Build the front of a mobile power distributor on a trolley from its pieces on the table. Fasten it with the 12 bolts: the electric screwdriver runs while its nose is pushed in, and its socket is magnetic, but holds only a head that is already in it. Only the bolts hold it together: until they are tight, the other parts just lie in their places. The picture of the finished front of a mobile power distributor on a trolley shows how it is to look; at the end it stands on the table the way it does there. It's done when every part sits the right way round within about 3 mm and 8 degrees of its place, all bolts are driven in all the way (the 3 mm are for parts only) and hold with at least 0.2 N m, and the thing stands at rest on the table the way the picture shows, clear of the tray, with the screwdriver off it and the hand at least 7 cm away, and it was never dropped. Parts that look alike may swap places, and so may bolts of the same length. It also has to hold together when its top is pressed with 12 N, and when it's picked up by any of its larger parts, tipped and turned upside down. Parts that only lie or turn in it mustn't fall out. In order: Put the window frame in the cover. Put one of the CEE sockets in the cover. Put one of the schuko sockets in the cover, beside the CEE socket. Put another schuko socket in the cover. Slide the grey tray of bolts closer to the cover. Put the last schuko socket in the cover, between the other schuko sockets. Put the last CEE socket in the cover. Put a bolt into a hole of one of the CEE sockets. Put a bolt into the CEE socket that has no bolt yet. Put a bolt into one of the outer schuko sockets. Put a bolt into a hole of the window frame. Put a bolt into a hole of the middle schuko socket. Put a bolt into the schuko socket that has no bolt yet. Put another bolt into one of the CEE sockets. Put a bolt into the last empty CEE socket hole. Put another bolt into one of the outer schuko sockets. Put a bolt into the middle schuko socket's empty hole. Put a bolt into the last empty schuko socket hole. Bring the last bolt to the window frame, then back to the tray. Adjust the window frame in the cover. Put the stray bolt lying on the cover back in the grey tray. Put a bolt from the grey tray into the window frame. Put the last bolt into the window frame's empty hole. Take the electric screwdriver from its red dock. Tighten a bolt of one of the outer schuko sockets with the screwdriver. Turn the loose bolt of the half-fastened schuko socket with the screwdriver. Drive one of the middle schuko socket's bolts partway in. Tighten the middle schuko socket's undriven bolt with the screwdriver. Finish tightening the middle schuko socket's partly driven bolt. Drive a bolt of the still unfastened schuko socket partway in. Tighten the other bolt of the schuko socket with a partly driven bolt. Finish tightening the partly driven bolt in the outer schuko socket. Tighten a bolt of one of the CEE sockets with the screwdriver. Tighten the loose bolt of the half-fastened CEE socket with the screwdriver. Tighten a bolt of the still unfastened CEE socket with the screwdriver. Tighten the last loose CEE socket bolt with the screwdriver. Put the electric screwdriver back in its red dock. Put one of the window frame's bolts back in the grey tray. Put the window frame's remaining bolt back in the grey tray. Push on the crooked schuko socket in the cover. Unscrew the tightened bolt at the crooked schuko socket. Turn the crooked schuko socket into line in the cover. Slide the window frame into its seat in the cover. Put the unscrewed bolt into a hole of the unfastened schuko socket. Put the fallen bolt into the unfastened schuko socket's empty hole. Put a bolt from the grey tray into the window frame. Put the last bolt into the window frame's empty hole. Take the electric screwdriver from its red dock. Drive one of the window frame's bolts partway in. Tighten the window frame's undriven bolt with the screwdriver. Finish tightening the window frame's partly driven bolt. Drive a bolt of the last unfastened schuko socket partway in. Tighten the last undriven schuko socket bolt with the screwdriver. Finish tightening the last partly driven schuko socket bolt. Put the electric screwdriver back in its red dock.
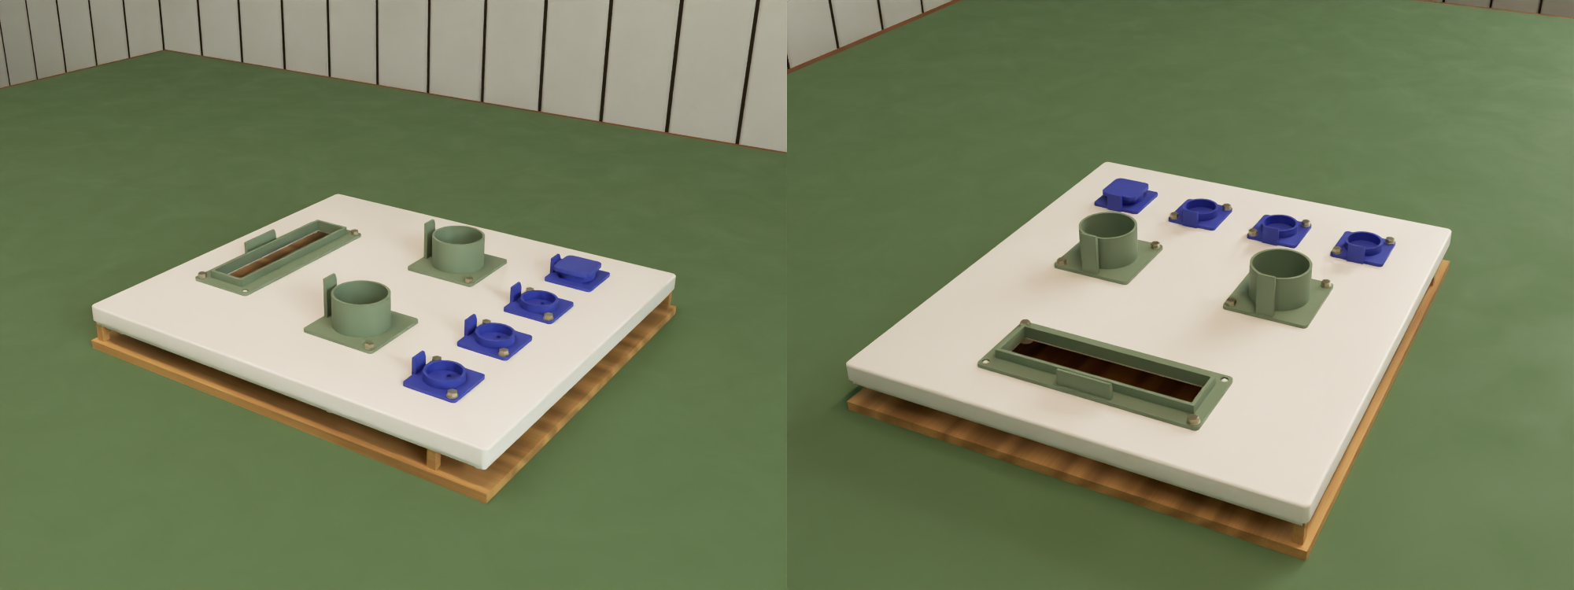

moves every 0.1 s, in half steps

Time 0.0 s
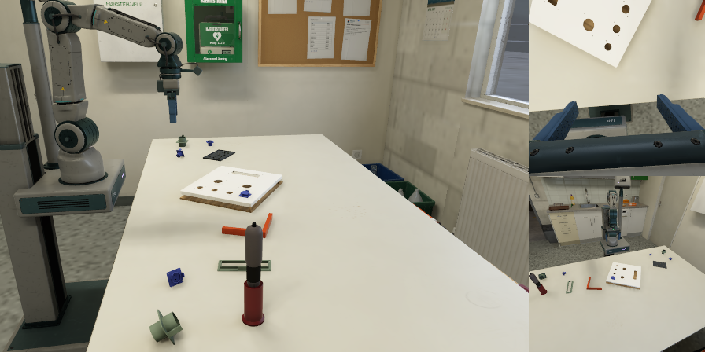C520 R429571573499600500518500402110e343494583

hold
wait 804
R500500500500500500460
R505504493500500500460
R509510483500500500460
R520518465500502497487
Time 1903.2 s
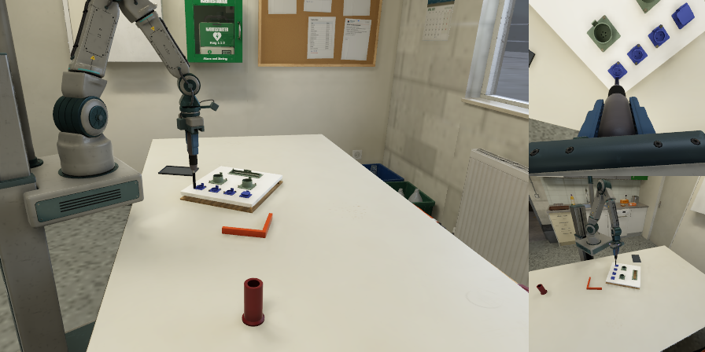C520 R442602579500600500555500416034e392473559

hold
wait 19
R497502503499500499500e494504511
R496496504496500498500
R491498511490500495500
R488500517488500492500
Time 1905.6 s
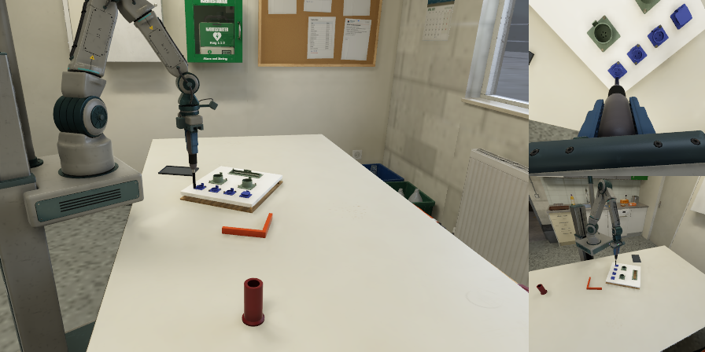C520 R442602580503600496554496416034e390473562

R485500522485500489500
R484502523483500488500
R484504523482500489500
R484504523482500489500
R484506523482500489500
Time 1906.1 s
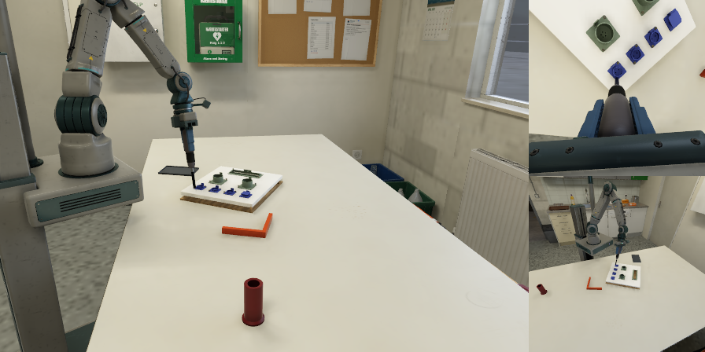C520 R438603585514597479553475419034e378478573

R485506522483500488500
R486506521485500489500
R489506518486500491500
R492502512489500494500
R495498507493500495500
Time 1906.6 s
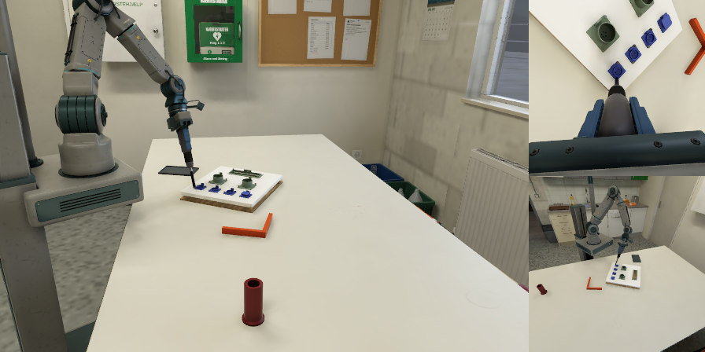C520 R435604590523591466550459424034e368485584

R497492503
R500488500
hold
hold
hold
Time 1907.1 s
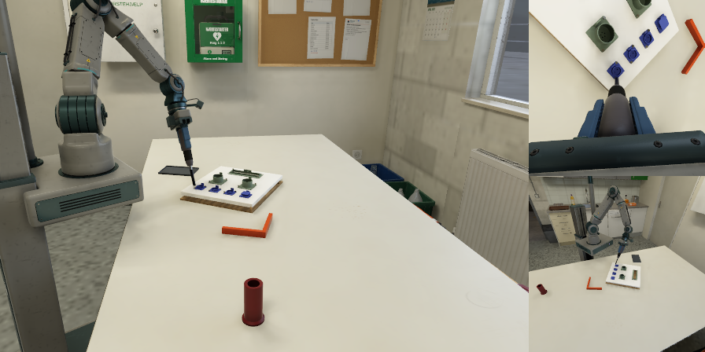C520 R435603591523591465549458424034e367485583

hold
hold
hold
hold
hold
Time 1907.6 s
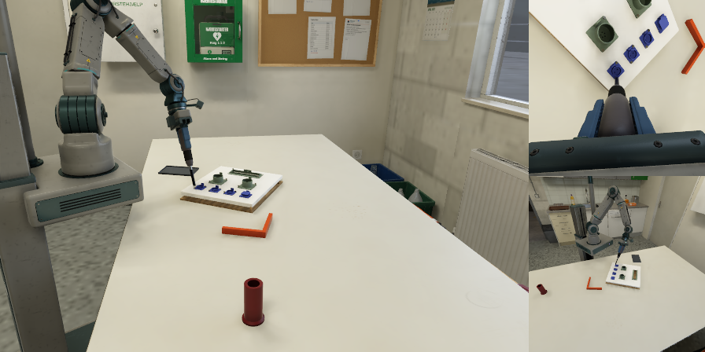C520 R435603591523591465549458424034e367485584

hold
hold
hold
hold
hold
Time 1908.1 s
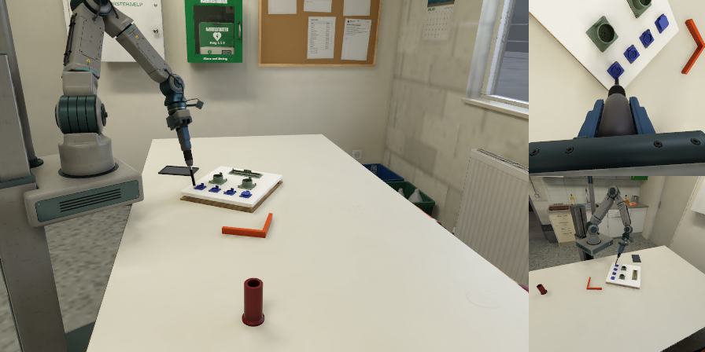C520 R435603591523591465549458424034e367485584

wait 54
R500496500
R501490499
R504484502501500501500
R514478503507500505500
R527472505514500509500
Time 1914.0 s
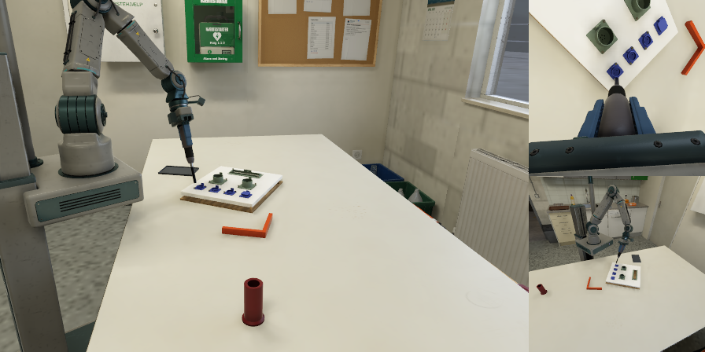C520 R436600591521592468550461423034e368483581

R545468507525500518500
R560466509532500522500
R566468510534502523500
R560472509535500520500
R544480506525500515500
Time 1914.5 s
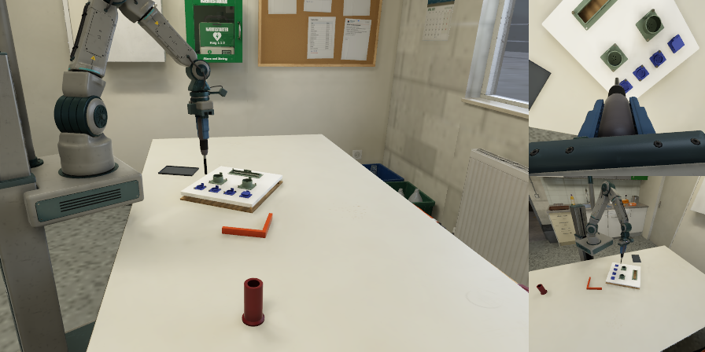C520 R451592593503600495554494416034e387476568

R531488504517500509500
R514494503
R504496502503500503500
hold
R500498500500500500500
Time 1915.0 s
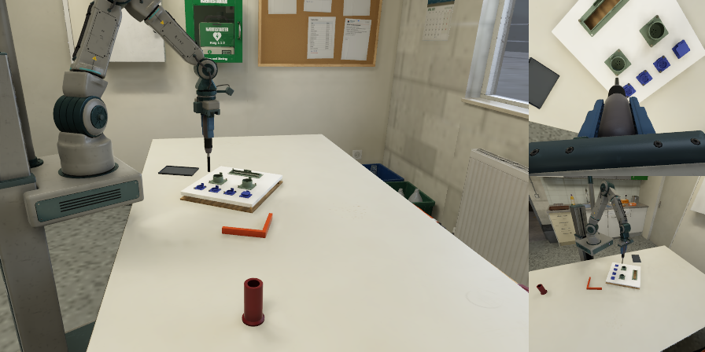C520 R454591594499600500554500416034e392475566

hold
hold
hold
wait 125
R500506500
R500518500
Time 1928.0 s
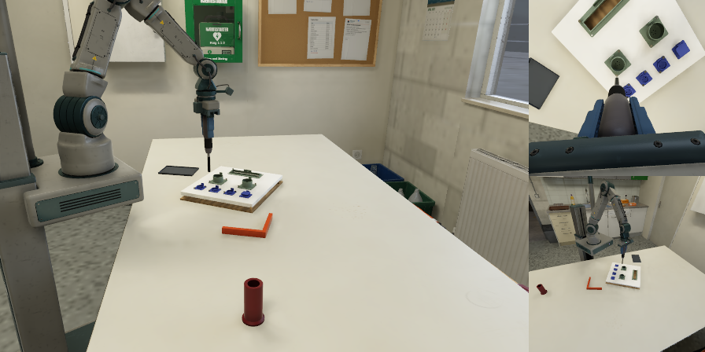C520 R454592594500600499554500416034e392476566

R500528500
R500530500
R500526500
R500516500
R500506500
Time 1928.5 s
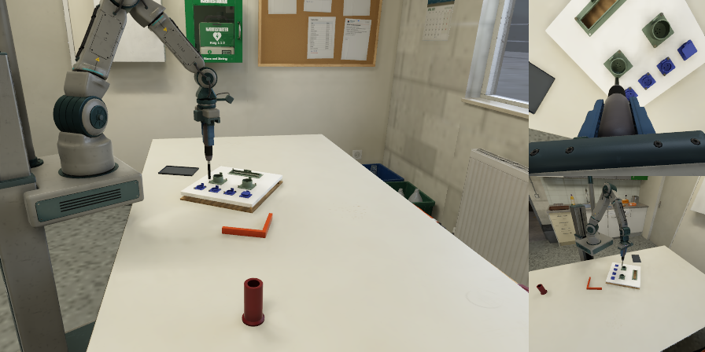C520 R454599594500600499554499416034e395478570

R499500499
hold
hold
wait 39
R500502500
R503506500
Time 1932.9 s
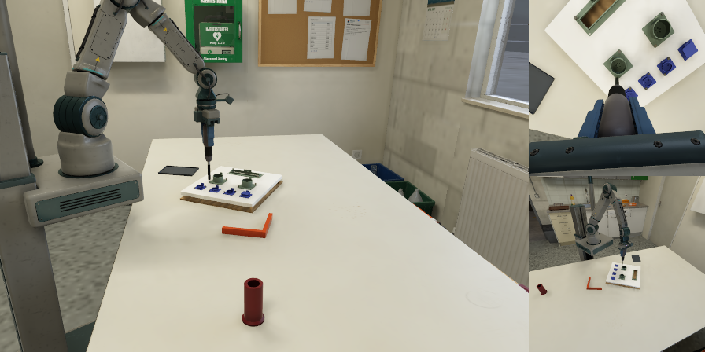C520 R454599594500600499554500416034e395478570

R503506500
R501504499501500499500
hold
R500502497
hold
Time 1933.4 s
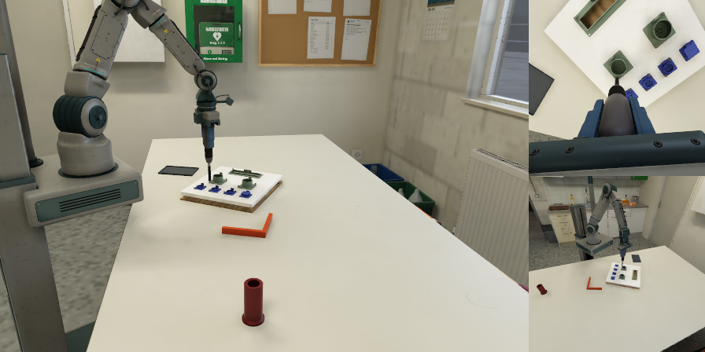C520 R454600594500600500554500416034e396479570

hold
R501502499
hold
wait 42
R501502501499498499500
R500502503499480499500e498504504
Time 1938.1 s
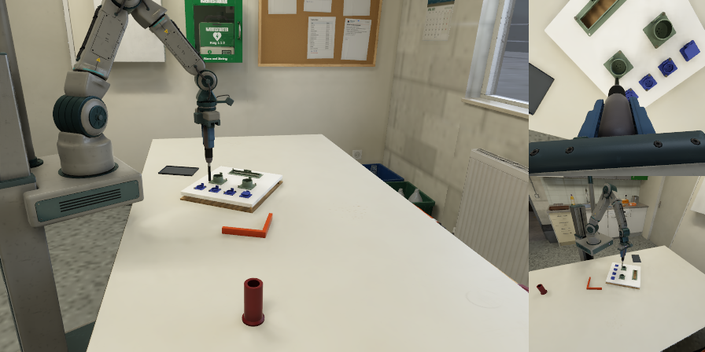C520 R454600594500600500555500416034e396479570

R499502501499456499500
R500502500500444500500
R501500499500442500500
R501502499500442500500
R499502499499442499500
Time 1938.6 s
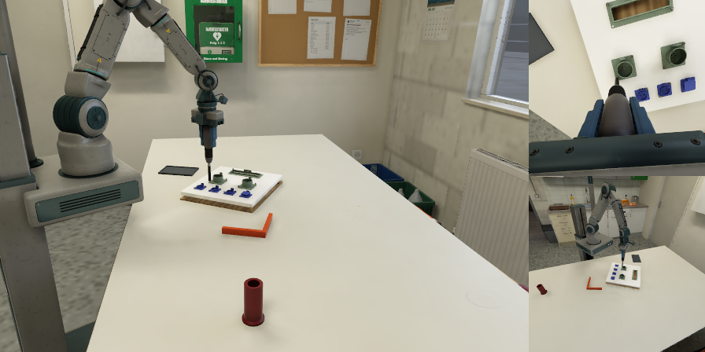C520 R454601594500600501589500453034e399478567

R499500499499442499500
R500500500500442500500
R501498501501442501500
R501498501501442501500
R500500503500442500500
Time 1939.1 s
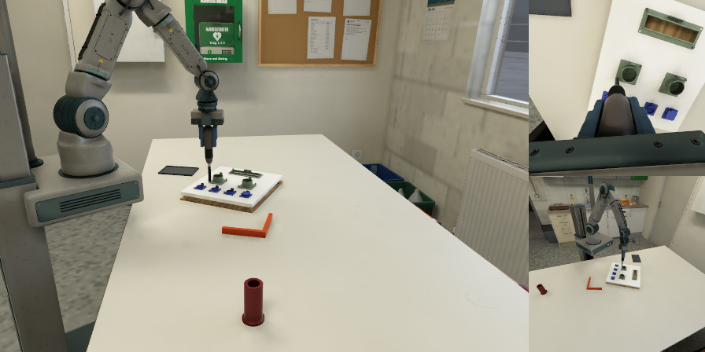C520 R453601594500600499600500504034e402477564

R499500501501446499500e506498495
R500498500501464499500
hold
R501498499
R502500496
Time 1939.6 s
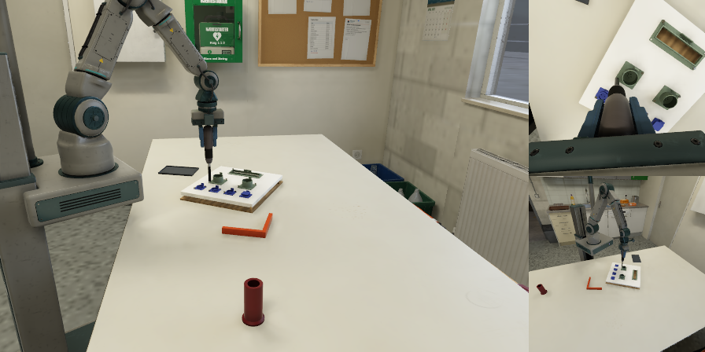C520 R453601594501600500597500525034e402477563

hold
R501500499500500500500
hold
hold
hold
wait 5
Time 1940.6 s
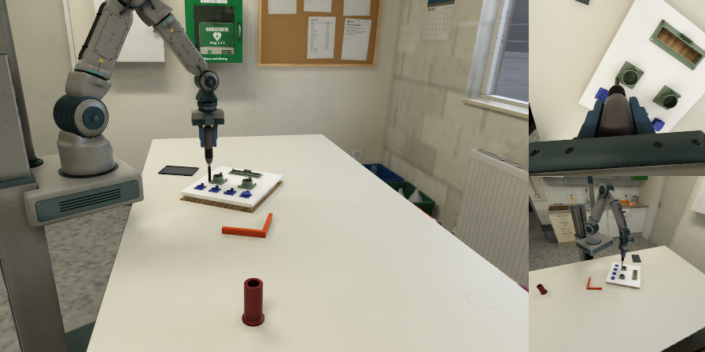C520 R453601594500600500597500525034e403477563

hold
hold
hold
hold
hold
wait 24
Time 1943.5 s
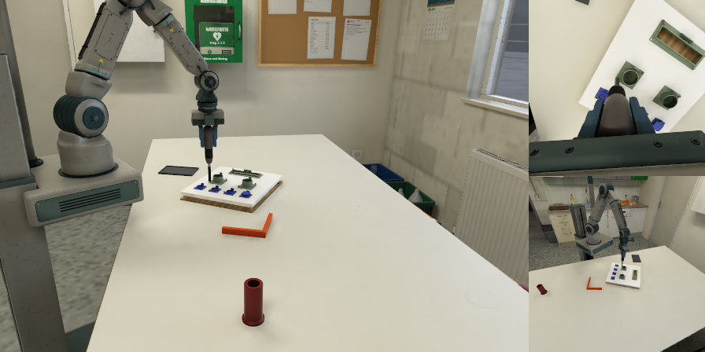C520 R453601594500600500597500525034e403477563

hold
hold
hold
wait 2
R500504500
R500508500
